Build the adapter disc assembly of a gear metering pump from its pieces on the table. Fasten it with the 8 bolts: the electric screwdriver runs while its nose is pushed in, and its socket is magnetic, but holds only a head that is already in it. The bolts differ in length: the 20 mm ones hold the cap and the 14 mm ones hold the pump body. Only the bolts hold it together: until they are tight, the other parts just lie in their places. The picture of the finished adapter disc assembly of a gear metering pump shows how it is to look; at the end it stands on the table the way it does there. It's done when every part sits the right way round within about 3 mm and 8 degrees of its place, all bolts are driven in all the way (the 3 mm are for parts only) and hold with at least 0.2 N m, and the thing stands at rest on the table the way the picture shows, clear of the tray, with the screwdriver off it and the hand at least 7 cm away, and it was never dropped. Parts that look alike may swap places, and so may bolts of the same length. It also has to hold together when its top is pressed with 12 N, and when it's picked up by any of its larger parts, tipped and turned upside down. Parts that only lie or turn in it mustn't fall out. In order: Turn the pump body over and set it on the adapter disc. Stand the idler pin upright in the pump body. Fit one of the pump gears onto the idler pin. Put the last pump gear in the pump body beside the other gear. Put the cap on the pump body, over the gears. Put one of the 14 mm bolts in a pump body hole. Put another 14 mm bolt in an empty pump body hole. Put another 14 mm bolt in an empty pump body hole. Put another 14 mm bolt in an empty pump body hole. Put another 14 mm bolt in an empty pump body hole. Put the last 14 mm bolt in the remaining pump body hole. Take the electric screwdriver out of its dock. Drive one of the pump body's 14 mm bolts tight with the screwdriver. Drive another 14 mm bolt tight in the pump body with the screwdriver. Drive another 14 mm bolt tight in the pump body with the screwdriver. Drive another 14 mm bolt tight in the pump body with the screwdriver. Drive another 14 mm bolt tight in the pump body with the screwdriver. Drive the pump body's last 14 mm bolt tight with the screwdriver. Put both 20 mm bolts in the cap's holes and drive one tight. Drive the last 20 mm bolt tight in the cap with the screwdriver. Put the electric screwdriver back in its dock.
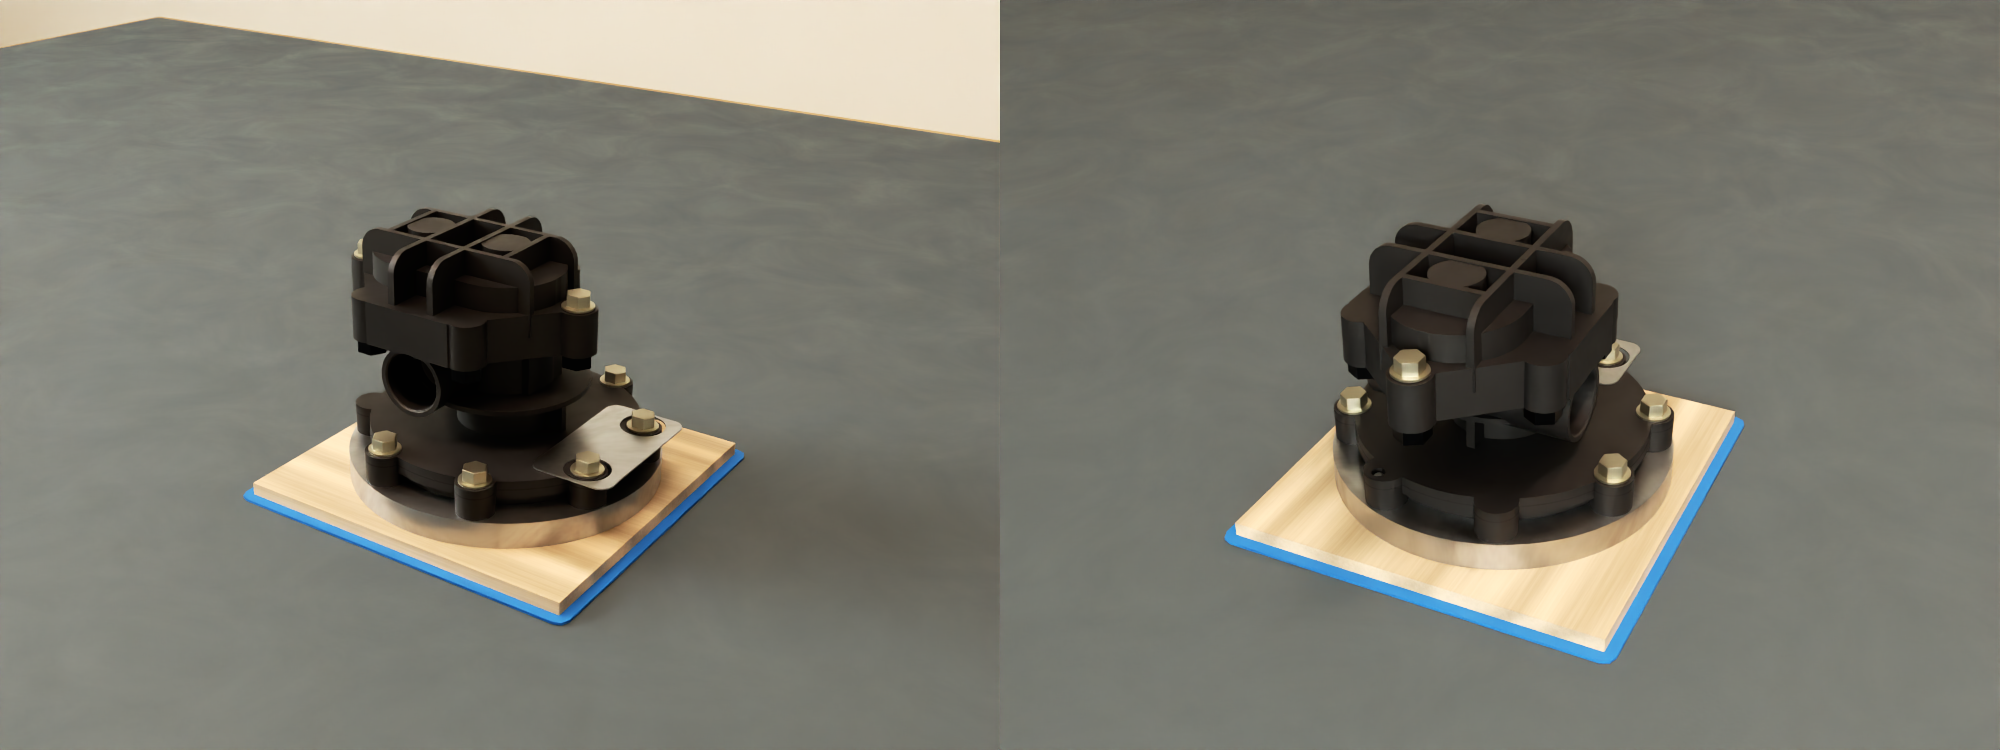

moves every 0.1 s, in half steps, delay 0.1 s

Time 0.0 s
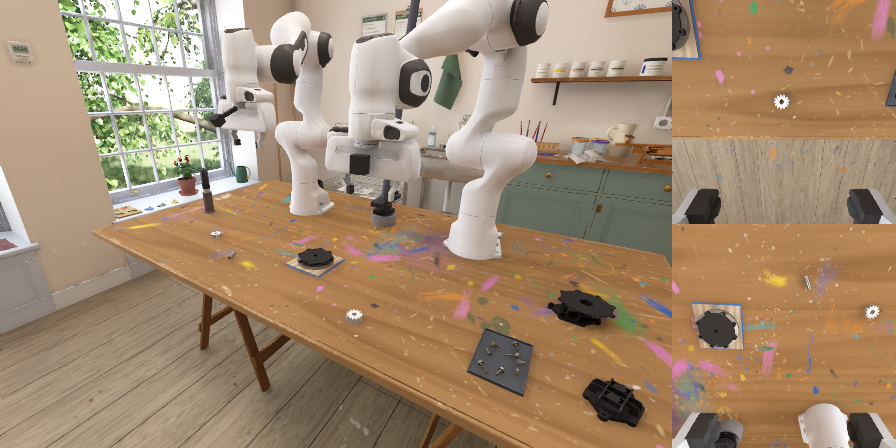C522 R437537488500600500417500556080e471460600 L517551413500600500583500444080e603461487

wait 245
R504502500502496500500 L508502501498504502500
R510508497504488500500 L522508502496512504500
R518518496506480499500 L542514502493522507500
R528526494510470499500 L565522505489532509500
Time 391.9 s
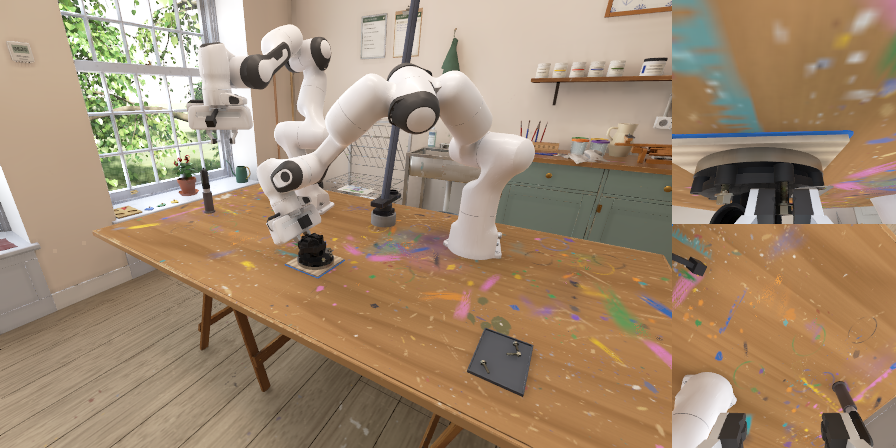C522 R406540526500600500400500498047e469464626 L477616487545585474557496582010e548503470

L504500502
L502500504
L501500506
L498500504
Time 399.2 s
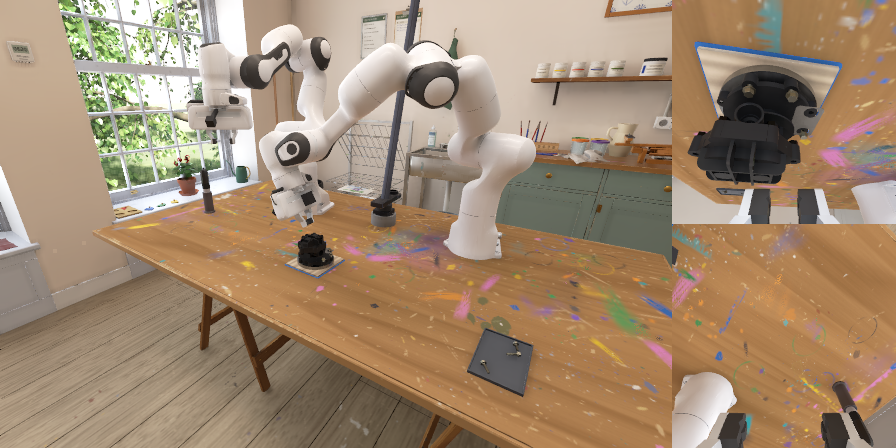C522 R406540526500600500400500498047e469464626 L480595483539589476544504590016e560487470

L580482427494462525500
L580486429494462525496
L580488429494462523500
L582490429496464518500
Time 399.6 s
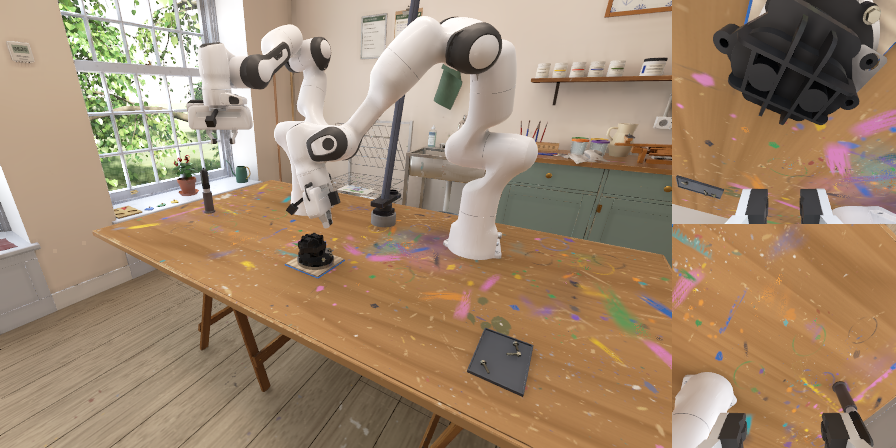C522 R406540526500600500400500498047e469464626 L497591469528594480517515597016e579472473

L584494431497464516500
L585498433497464514500
L585502433497464510500
L585506435498466504500
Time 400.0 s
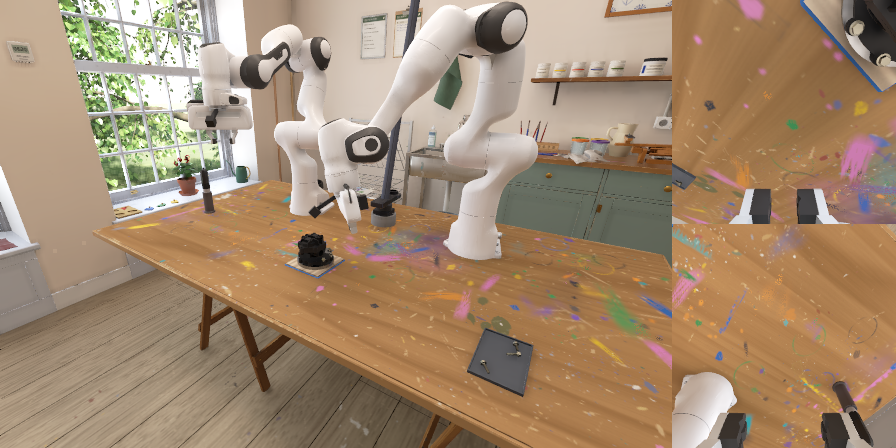C522 R406540526500600500400500498047e469464625 L512590456521596484492518598016e592464483

L585508435500468500500
L581512435500468496500
L579514433499468494500
L581518433499468494500
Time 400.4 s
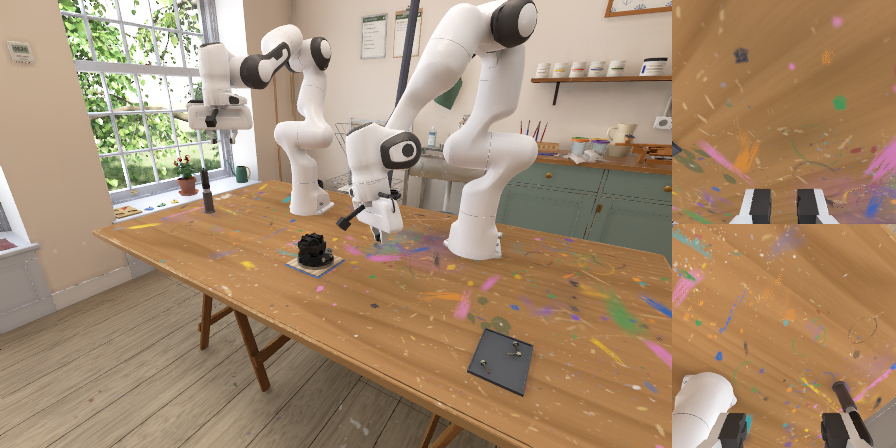C522 R406540526500600500400500498047e469464626 L532592440522597489465519592016e597462487

L583518435497468494500
L583516439494468497500
L583512437492468503500
L583510433491468507500
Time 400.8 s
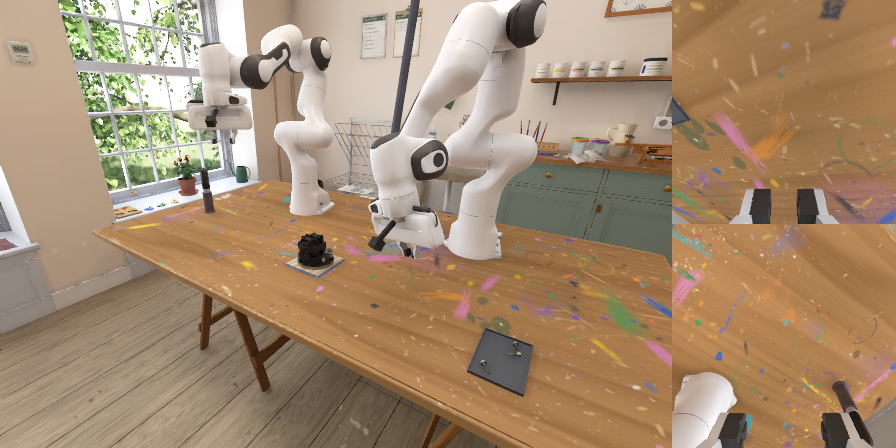C522 R406540526500600500400500498047e470464626 L549595427527596493445521580016e600462482

L582506429487466511500
L582504431485466517500
L581502433486466521500
L579502433486464523500
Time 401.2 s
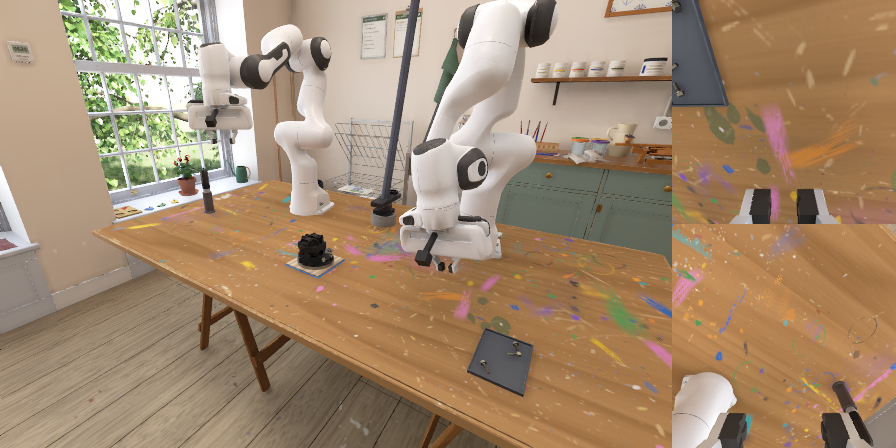C522 R406540526500600500400500498047e469464626 L567597412521597492425521562016e604462480

L576502431486464523500
L576504429486462525500
L572514432488464525500
L565528438488468523500
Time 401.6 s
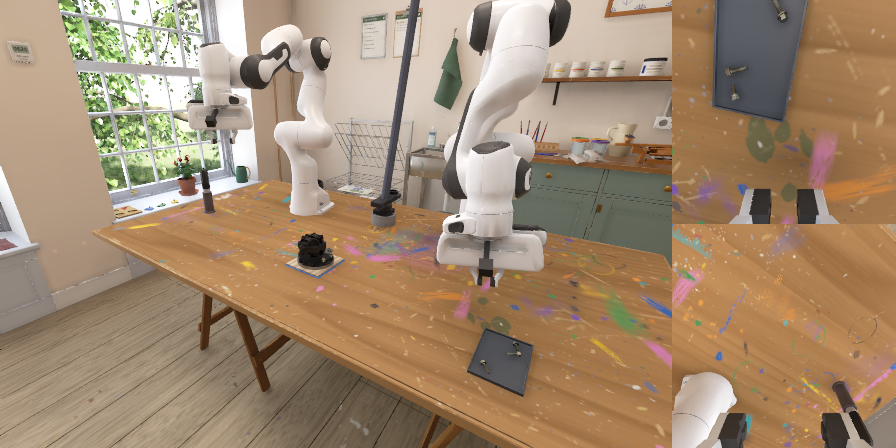C522 R406540526500600500400500498047e470464626 L583597398507599486408512538016e609463475

L550542452491476517500
L531554467495486510500
L514556481497492506500
L503548492
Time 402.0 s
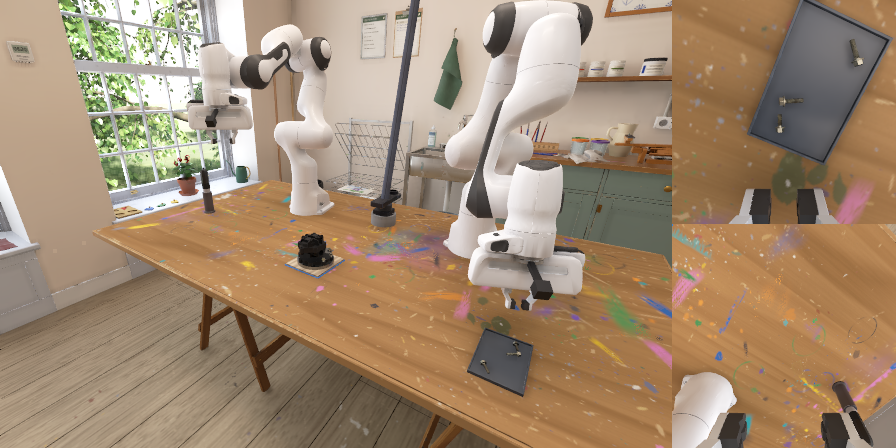C522 R406540526500600500400500498047e470464626 L594605388497598481402501520016e614468461

L498530496
L498514498
hold
hold
